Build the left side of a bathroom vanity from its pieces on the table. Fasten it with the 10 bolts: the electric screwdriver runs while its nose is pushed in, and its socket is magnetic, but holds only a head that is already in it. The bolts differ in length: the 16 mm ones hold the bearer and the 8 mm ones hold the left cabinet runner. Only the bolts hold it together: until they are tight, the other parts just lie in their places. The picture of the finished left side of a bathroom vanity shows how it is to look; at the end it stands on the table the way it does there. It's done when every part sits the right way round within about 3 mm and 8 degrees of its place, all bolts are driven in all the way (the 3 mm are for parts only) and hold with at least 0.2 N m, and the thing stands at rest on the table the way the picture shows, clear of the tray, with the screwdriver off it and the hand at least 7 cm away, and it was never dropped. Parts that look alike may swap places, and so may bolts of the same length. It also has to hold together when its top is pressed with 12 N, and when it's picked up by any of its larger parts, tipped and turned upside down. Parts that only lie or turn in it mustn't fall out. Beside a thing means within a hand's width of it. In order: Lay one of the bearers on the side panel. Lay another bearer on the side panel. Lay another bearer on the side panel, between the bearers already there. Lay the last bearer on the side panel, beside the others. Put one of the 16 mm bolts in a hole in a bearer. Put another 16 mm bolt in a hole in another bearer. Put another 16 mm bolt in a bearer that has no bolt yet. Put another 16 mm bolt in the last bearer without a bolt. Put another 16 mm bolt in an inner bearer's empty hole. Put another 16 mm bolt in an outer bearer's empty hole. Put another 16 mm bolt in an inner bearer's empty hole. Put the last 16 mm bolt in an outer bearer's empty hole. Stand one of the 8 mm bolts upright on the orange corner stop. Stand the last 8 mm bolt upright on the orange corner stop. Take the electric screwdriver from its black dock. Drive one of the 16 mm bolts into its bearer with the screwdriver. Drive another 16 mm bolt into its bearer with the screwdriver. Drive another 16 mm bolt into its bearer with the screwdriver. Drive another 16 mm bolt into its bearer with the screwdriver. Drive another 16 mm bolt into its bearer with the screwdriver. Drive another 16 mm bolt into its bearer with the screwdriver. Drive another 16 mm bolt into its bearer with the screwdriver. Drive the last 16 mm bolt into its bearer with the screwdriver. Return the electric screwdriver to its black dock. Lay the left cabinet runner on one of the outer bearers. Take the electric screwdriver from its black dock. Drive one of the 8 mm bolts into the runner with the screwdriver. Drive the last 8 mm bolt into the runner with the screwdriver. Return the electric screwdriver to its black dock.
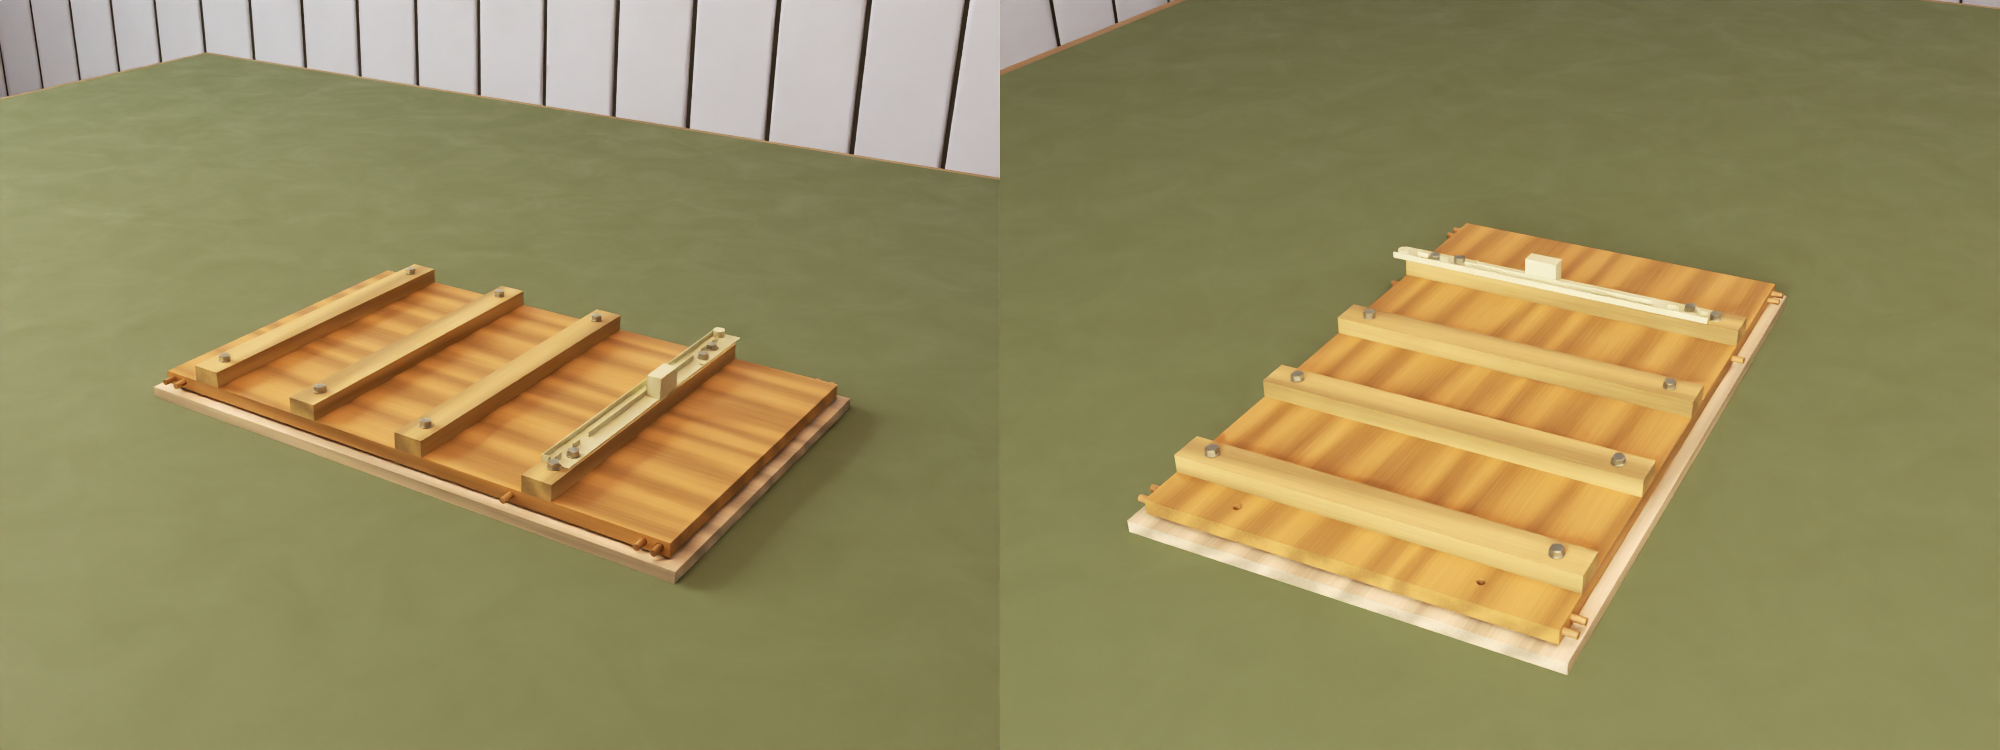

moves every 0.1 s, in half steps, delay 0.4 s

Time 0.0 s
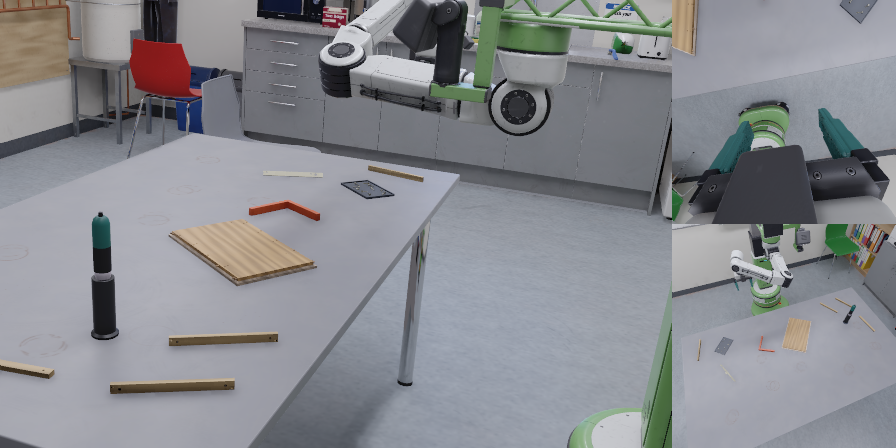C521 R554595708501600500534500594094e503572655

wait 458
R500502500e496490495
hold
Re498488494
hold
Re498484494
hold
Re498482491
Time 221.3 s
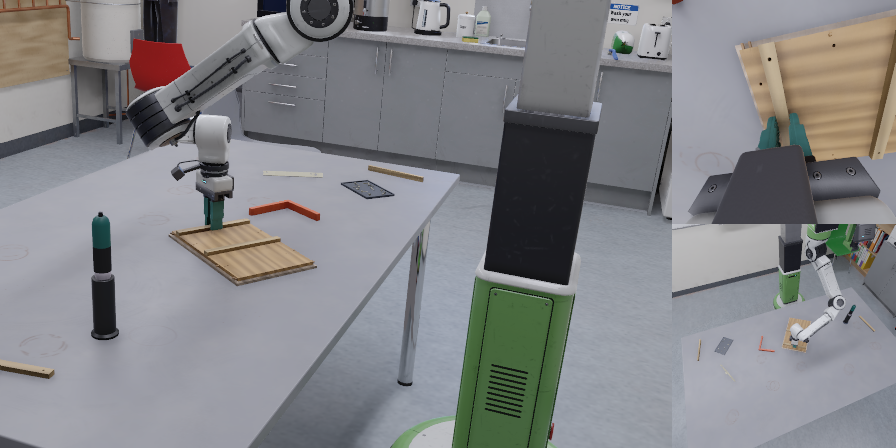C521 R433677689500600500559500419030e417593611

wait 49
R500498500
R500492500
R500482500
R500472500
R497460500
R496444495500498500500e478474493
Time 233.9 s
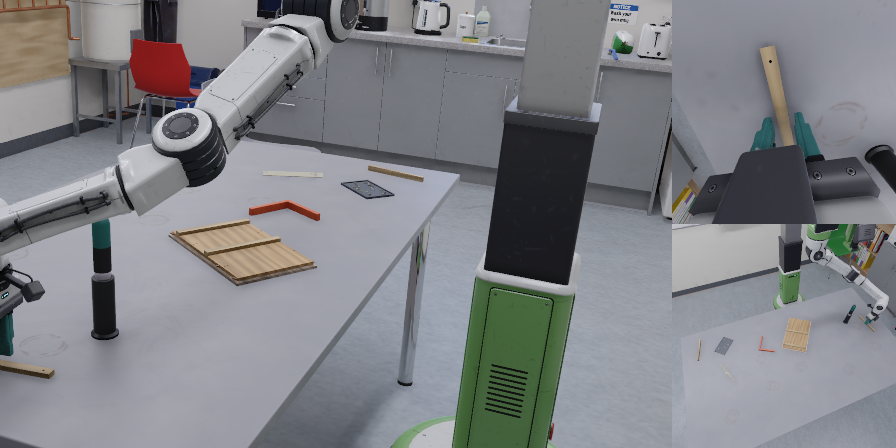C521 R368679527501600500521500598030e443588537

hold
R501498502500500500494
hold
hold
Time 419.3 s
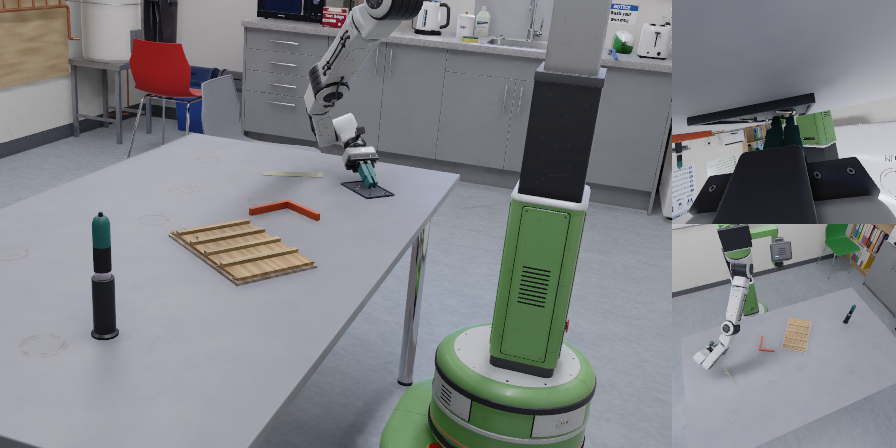C521 R535676797536554424590500543006e496599775

R460446482508500501500e425480459
R436460469513500502500e410468451
R416478459517502504500
R410490454517502504500e416472430
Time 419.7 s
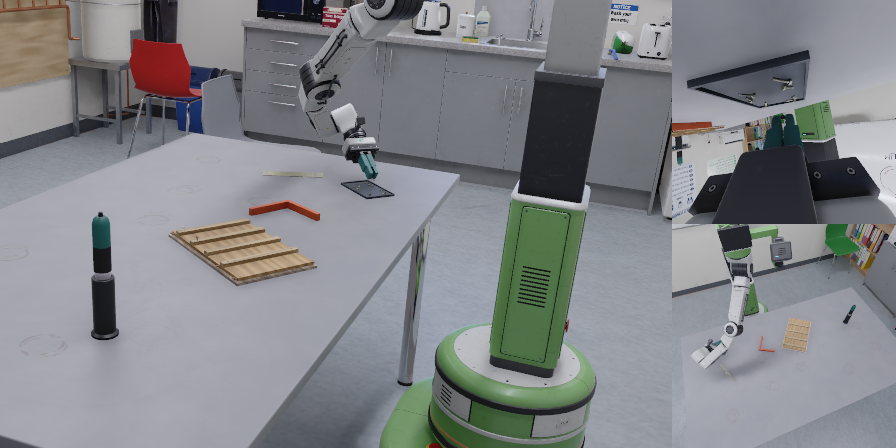C521 R533666797536555424590500543006e488597771

R404492454517502504500
R402488455517502504500
R401486453517502504500
R400488452515502505500e443462419
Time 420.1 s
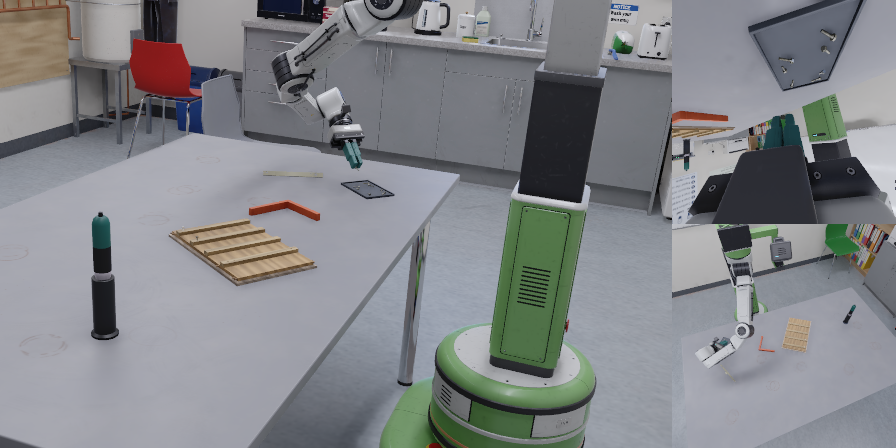C521 R514660787533566432591497542006e469591758

R403490452515502505500
R405492455518504506500
R407492457518504506500
R405488455518502506500e467460420
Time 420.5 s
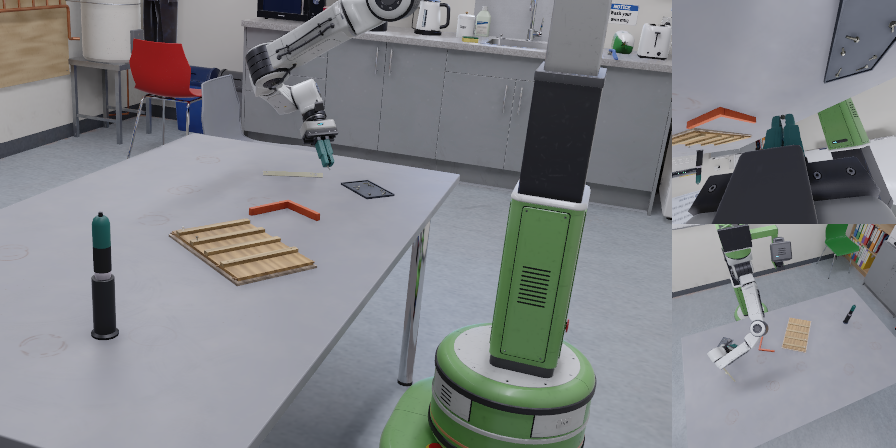C521 R495658779530574440591495540006e455584741

R410488451518502506500
R414490447518504506500
R420494442518504506500
R422498438519502507500
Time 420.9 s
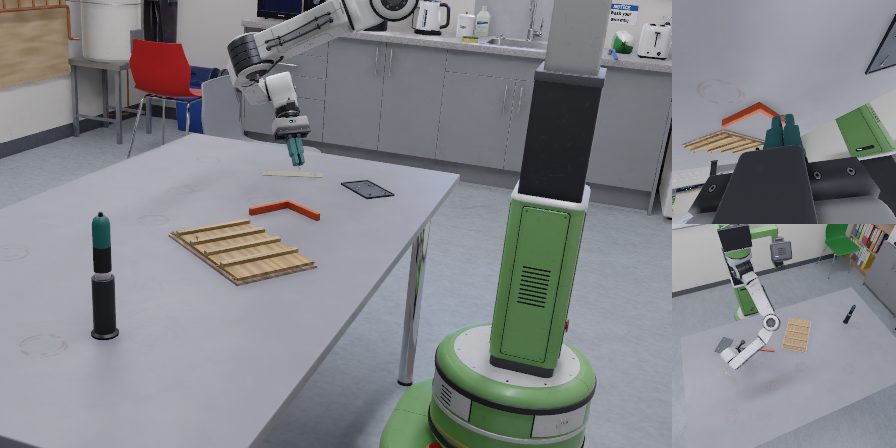C521 R475656769526583450592493538006e447576723

R427498431519504507500
R431498427519504507500
R439498421522504507500
R445498415522504507500
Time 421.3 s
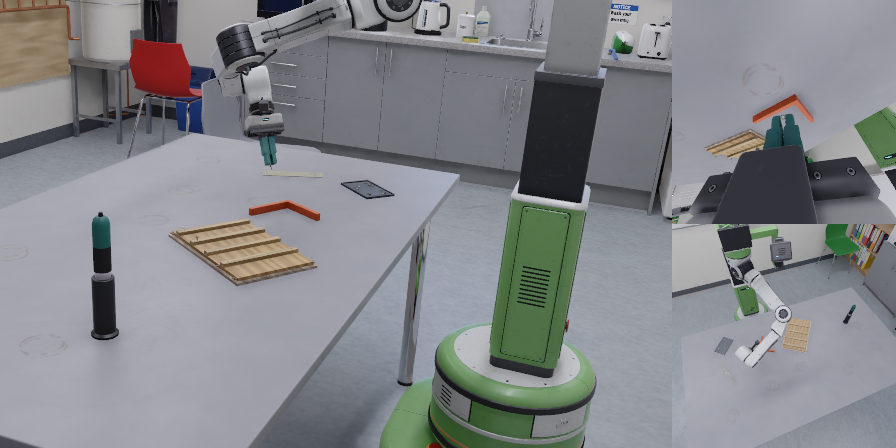C521 R457655757522590462594492535006e444570703

R454498410521502509500
R462498408521502509500e552478392
R471498403521504509500
R480500401519504507500
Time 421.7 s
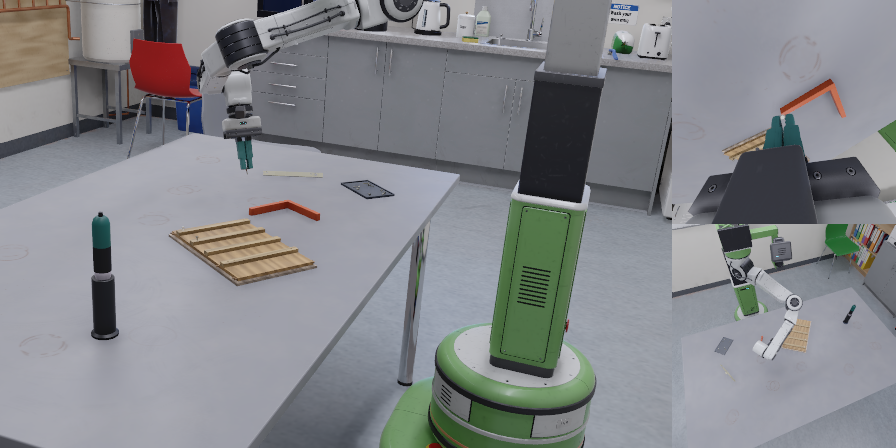C521 R444655740516596476595492530006e449566680

R490502403519504507500
R495502403519504507500e584486411
R500502402519504507500
R504502401517502507500
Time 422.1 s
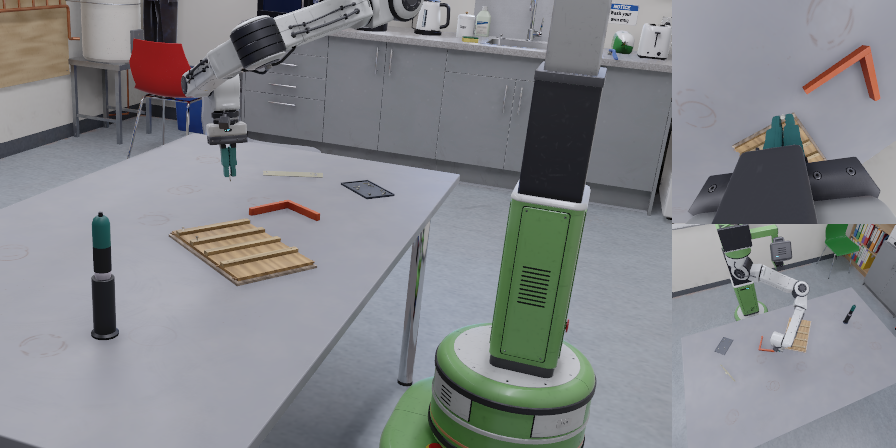C521 R437655720510599491596493527006e462562657

R510502401517502507500
R514502403517502507500
R515502405517502507500e595496454
R517502403517504507500
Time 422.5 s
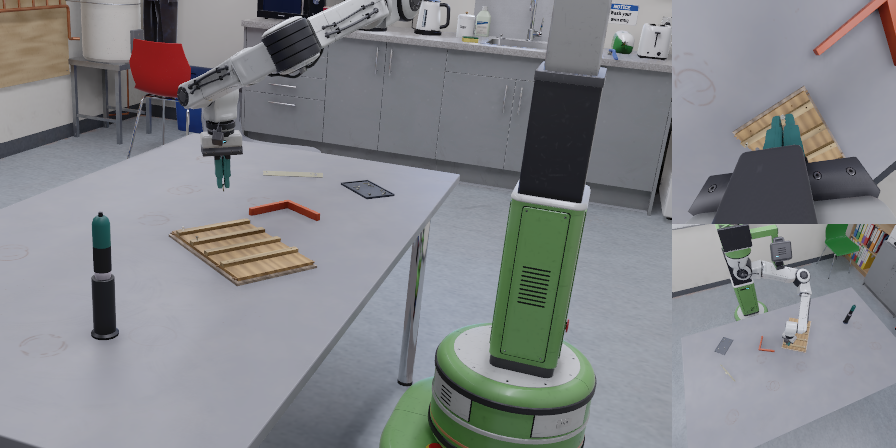C521 R436655699504600504597495524006e481560639

R518504402517504507500
R520504401516502510500
R520504401516502510500
R520504398517504507500e570520495
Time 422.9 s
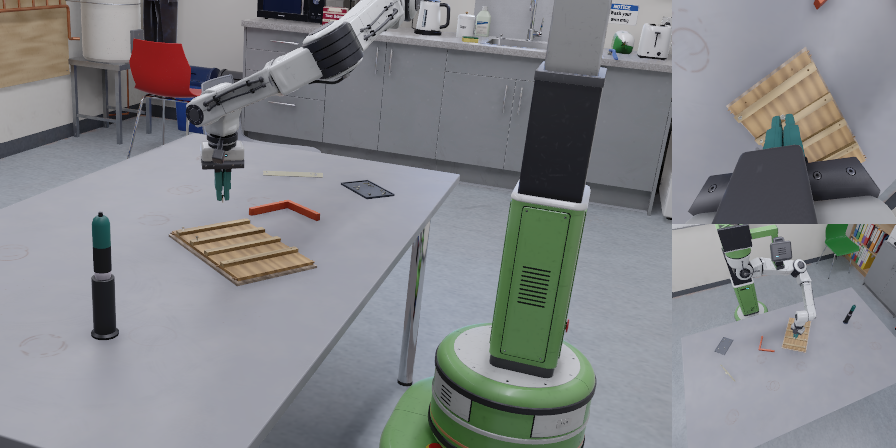C521 R439656678500599516598497521006e502560629

R518506399517504507500
R517508401515504508500
R519516412512502508500
R515528429511502506500
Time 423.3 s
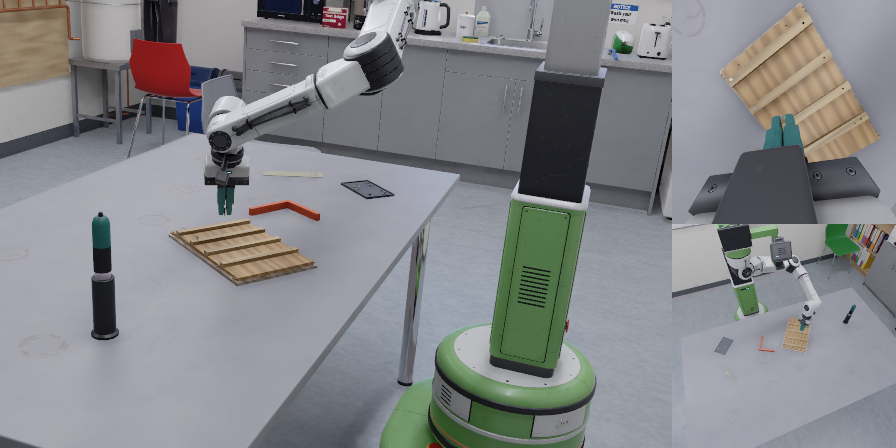C521 R443657656494596529598500519006e520564626

R510540451510502505500e493534514
R505546469
R502542485501500502500
R500532494
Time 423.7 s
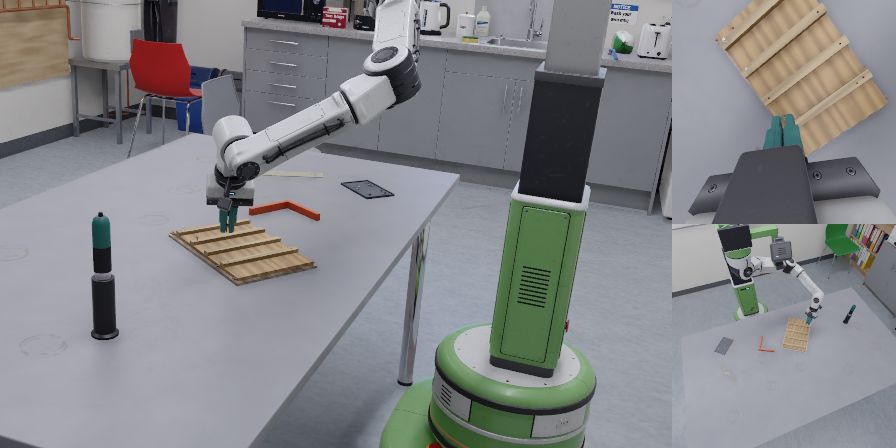C521 R447660637490592538598504517006e526571628

R502520496
R503512497
hold
hold
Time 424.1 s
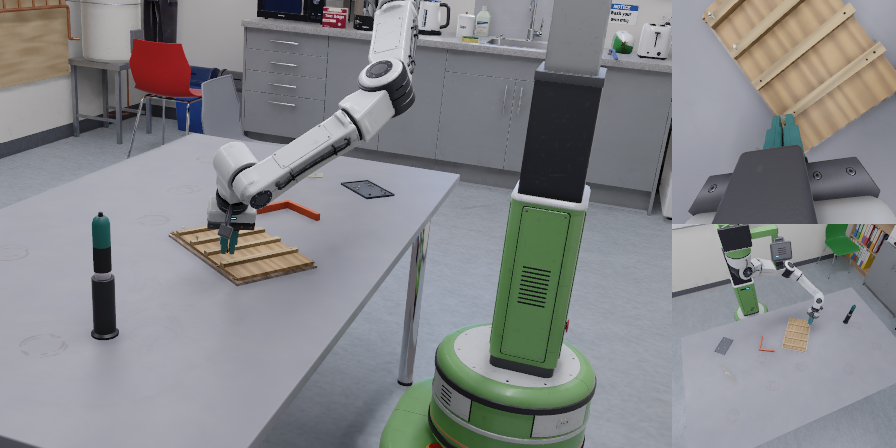C521 R448669633489590541598505517006e524577631

R500500500
hold
hold
hold
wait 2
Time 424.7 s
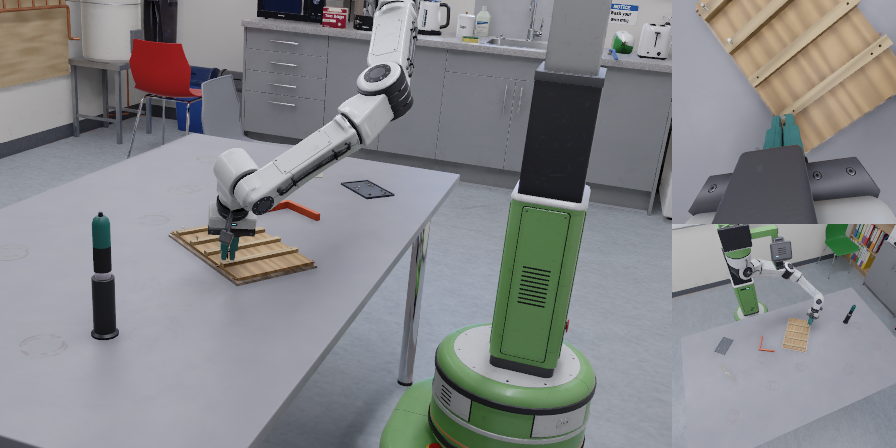C521 R448671632489591541598505517006e523578632

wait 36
R500502500
R503506500
R503506500
R502504499
hold
R500502500
R500502500
R500502500
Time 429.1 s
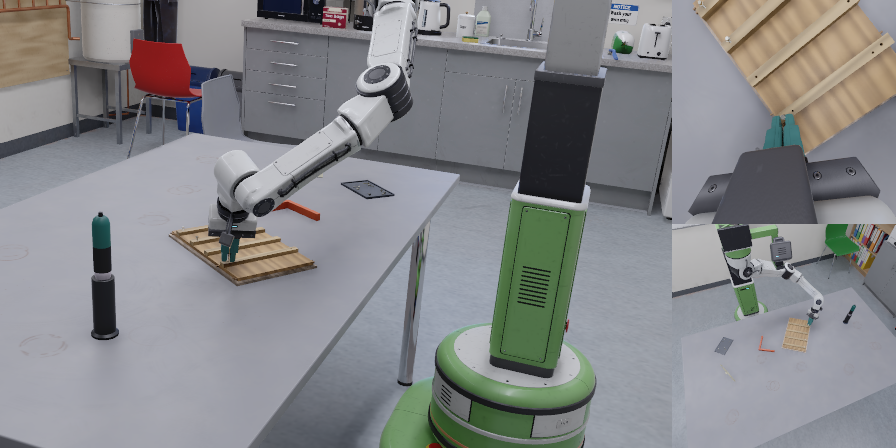C521 R448672632489591541598505517006e523579632

R498502501
R500502503
R501502502
hold
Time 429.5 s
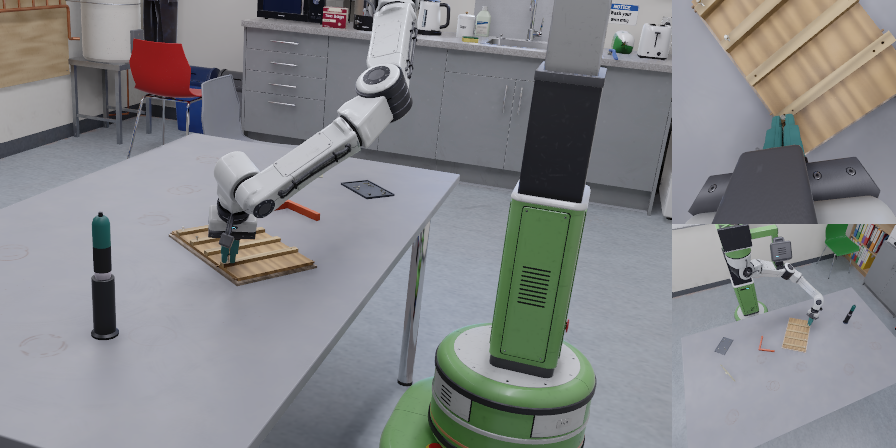C521 R448672632489591541598505517006e523579632

hold
R500500500
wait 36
R500496500
hold
R501496502
hold
R500500500
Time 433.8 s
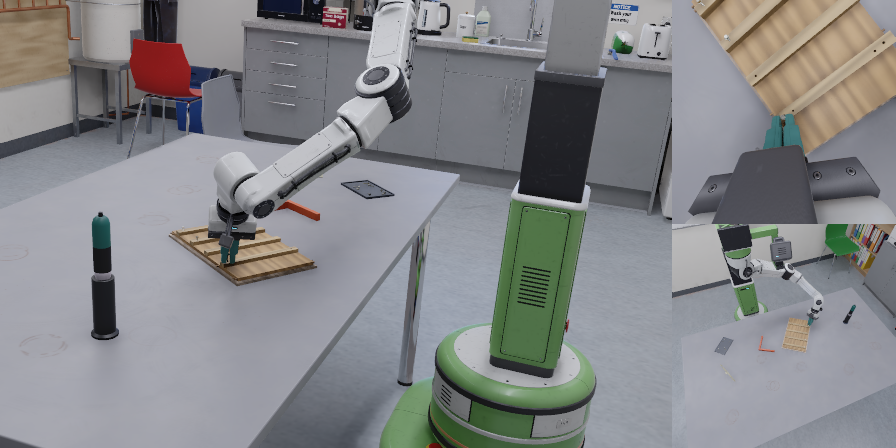C521 R448672632489591541598505517006e523579632

hold
R500500500
R502500499
R503502500
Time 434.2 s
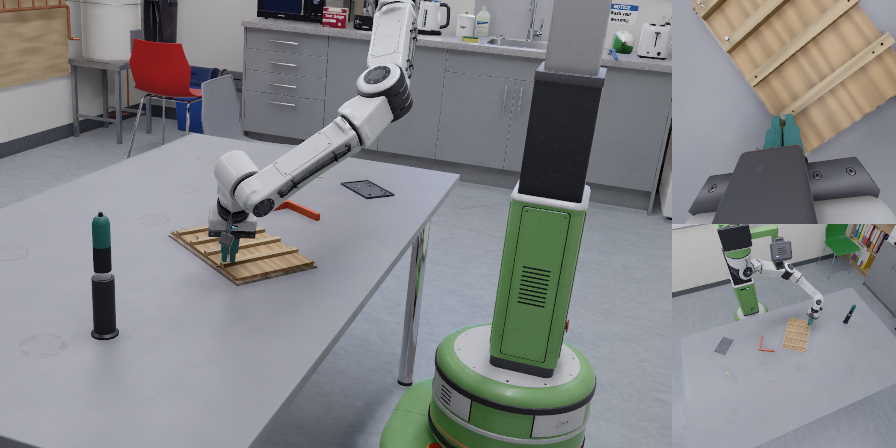C521 R448672632489591541598505517006e523579632

hold
hold
hold
R500502500
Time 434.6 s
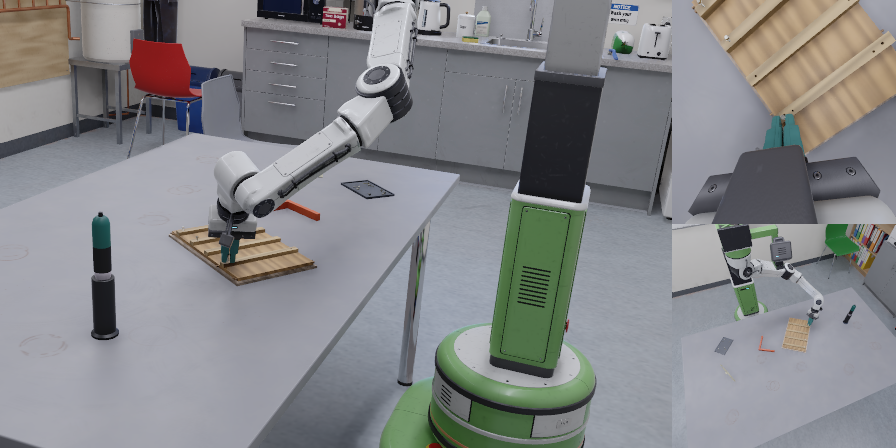C521 R448672632489591541598505517006e523579632

hold
R500500500
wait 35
R498500501
R497500503
hold
R500498500
hold
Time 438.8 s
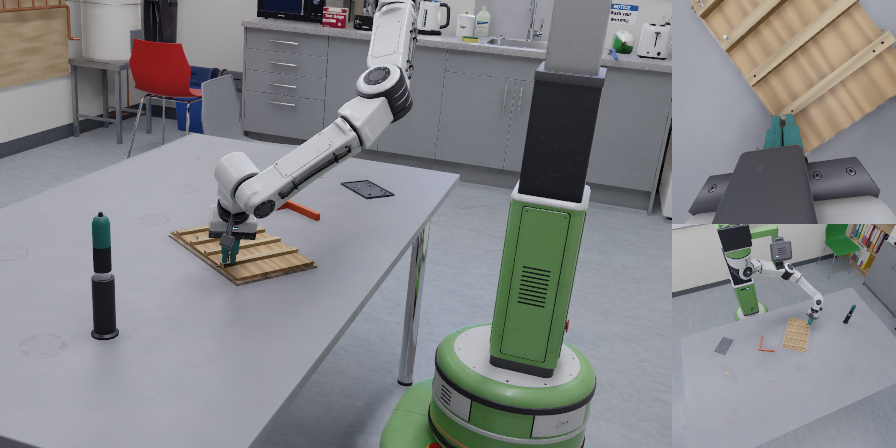C521 R448672632489591541598505517006e523579632

R501498502
hold
R499500498
hold
hold
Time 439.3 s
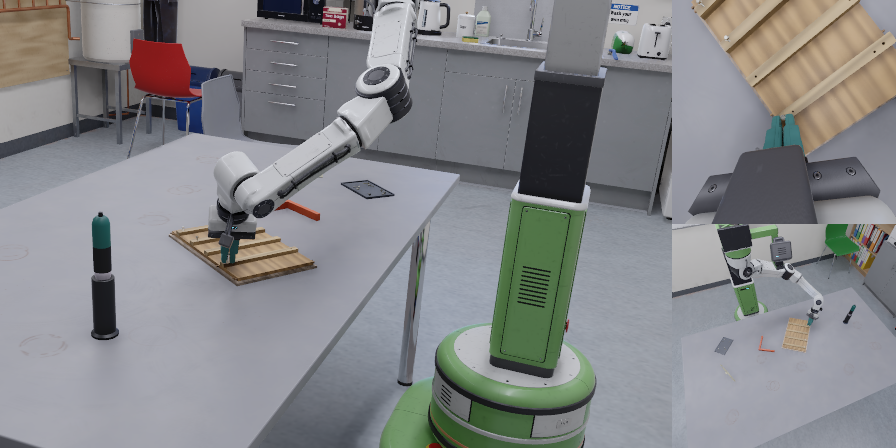C521 R448672633489591541598505517006e523579632

hold
hold
hold
hold
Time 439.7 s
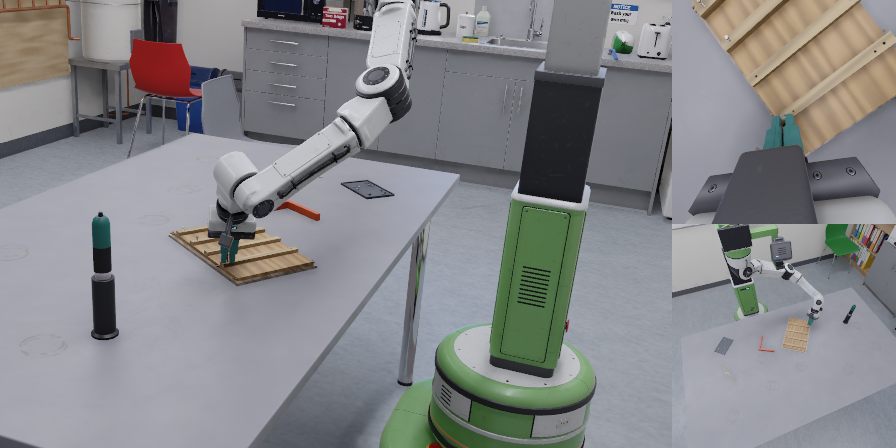C521 R448672632489591541598505517006e523580633

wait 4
R501500502
hold
R503502500
hold
hold
R500500500
hold
hold
hold
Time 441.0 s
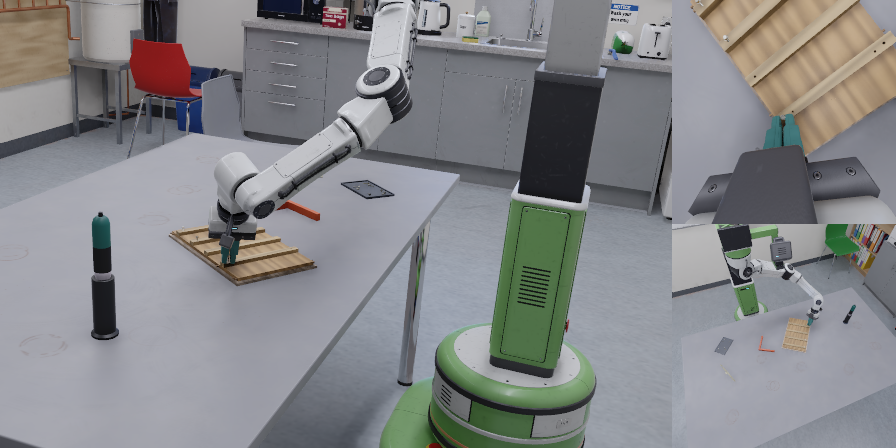C521 R448673632489591541598505517006e523580633

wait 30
R500500500500500500508
hold
hold
hold
hold
hold
hold
hold
hold
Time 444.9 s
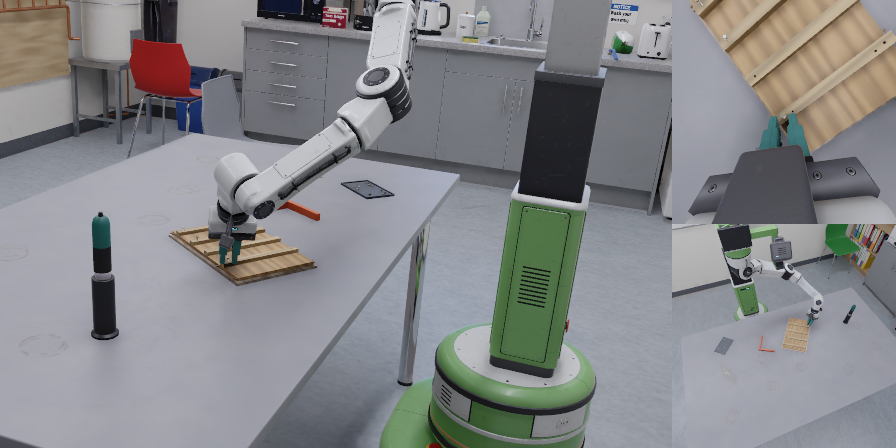C521 R448673632489591541598505517014e523580633

hold
hold
hold
hold
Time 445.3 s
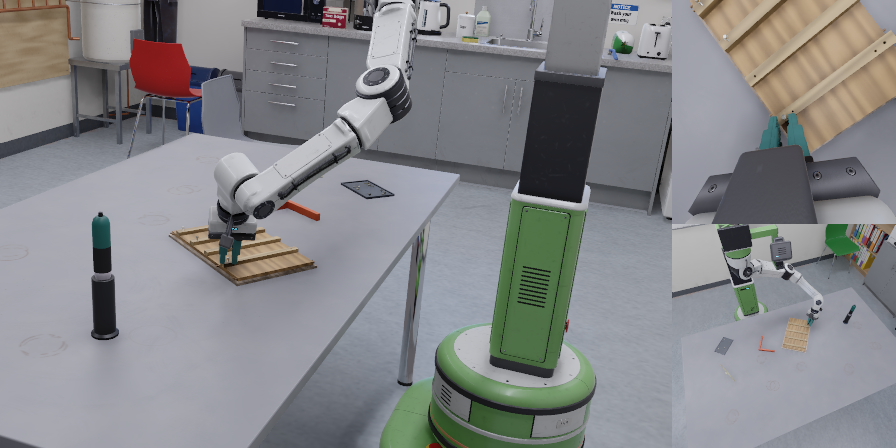C521 R448673633489591541598505517014e523580633

hold
hold
hold
hold
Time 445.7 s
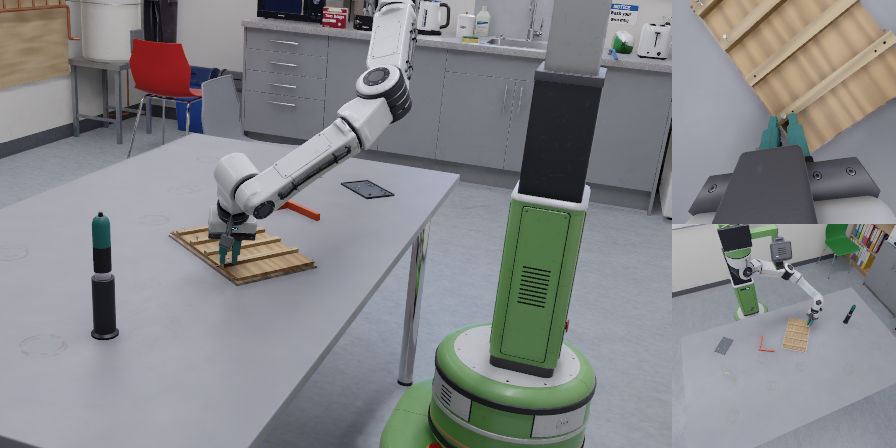C521 R448673632489591541598505517014e523580633

hold
hold
hold
hold
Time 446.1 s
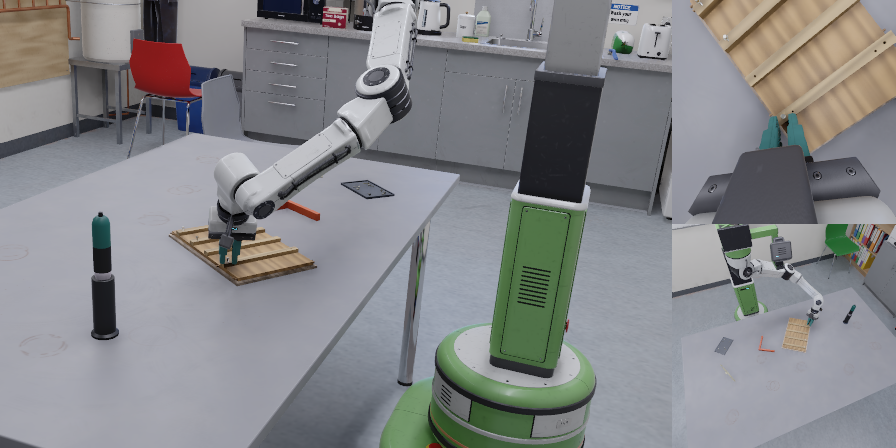C521 R448673632489591541598505517014e523580633

hold
hold
hold
hold
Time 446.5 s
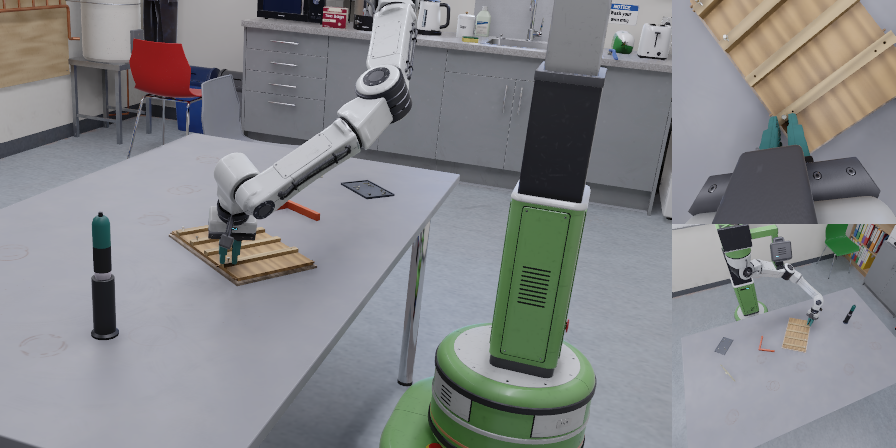C521 R448673632489591541598505517014e523580633

hold
hold
hold
hold
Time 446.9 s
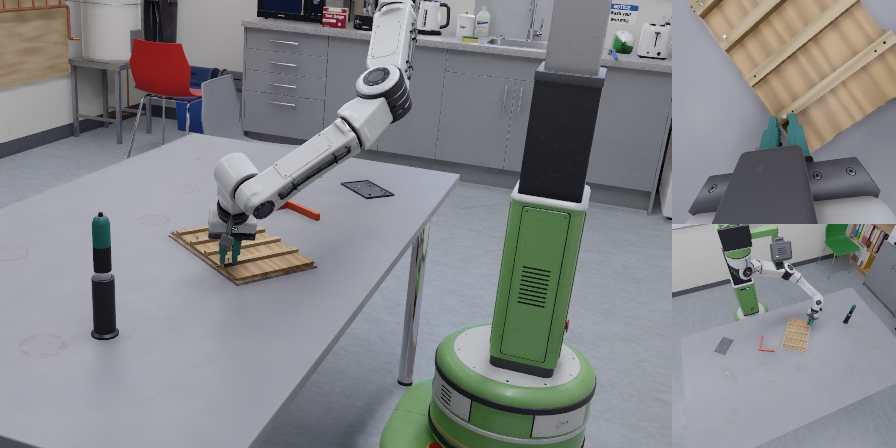C521 R448673632489591541598505517014e523580633

hold
hold
hold
hold
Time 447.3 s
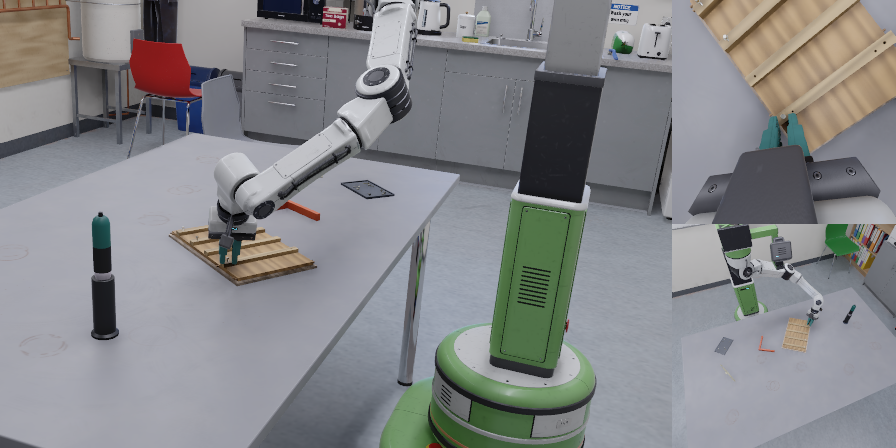C521 R448673632489591541598505517014e523580633

hold
hold
hold
hold
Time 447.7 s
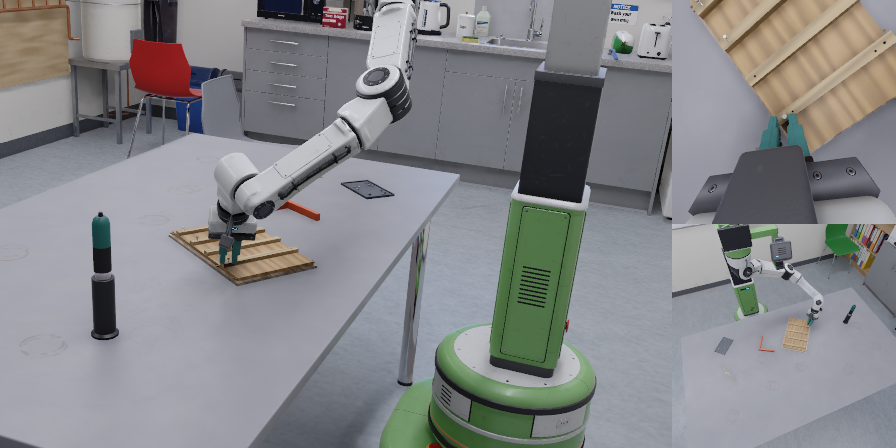C521 R448673632489591541598505517014e523580633

hold
hold
hold
hold
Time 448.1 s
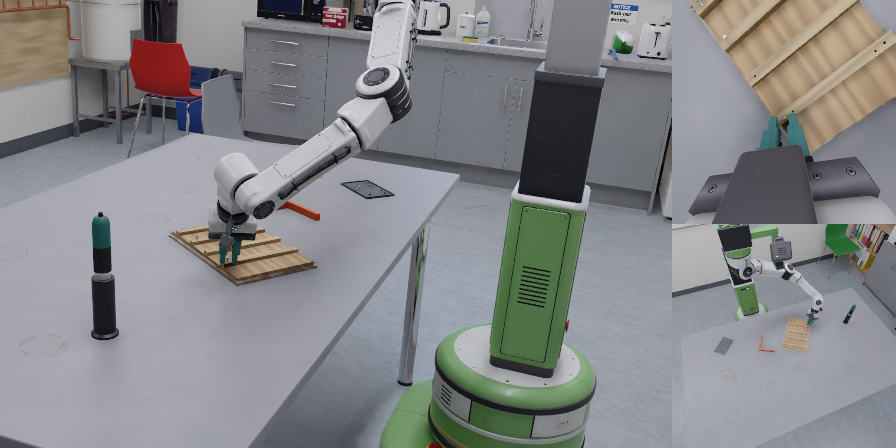C521 R448673632489591541598505517014e523580633

hold
hold
hold
hold
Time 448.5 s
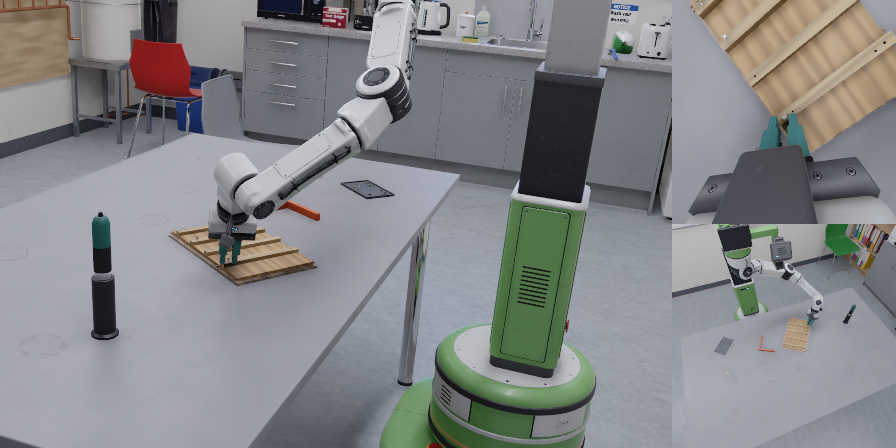C521 R448673632489591541598505517014e523580633

hold
hold
hold
hold
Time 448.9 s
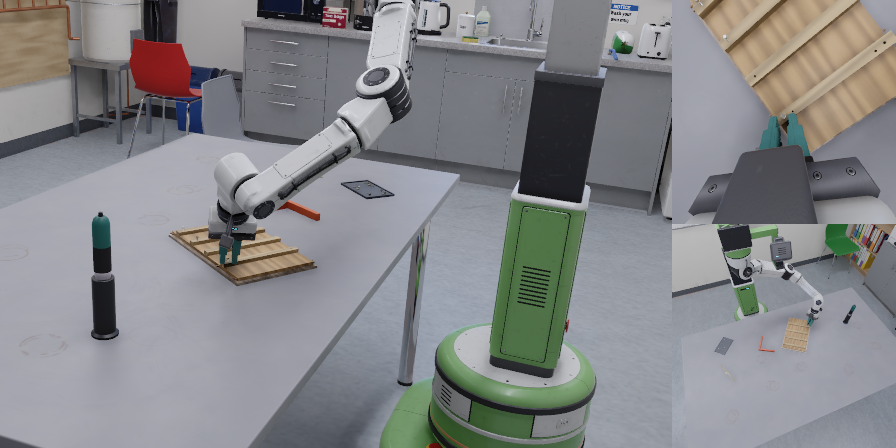C521 R448673632489591541598505517014e523580633

hold
hold
hold
hold
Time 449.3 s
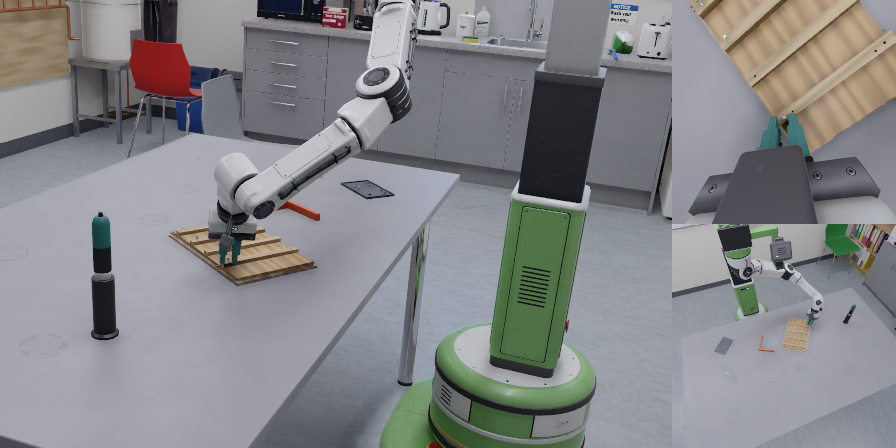C521 R448673632489591541598505517014e523580633

hold
hold
hold
hold
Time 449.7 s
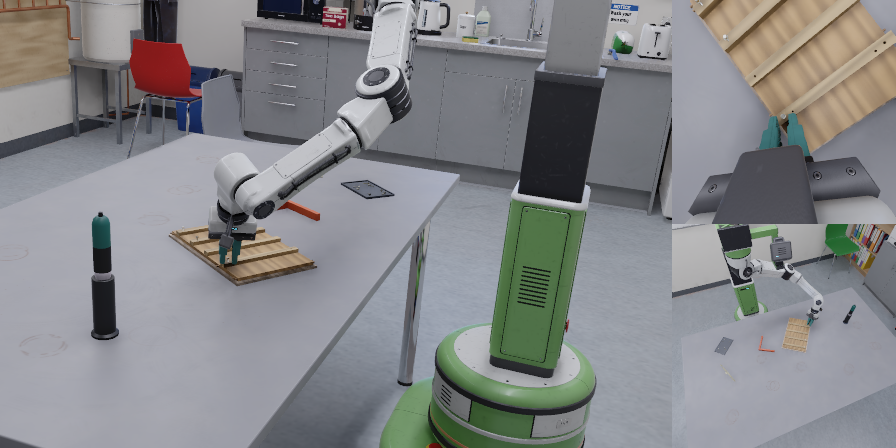C521 R448673632489591541598505517014e523580633

hold
hold
hold
hold
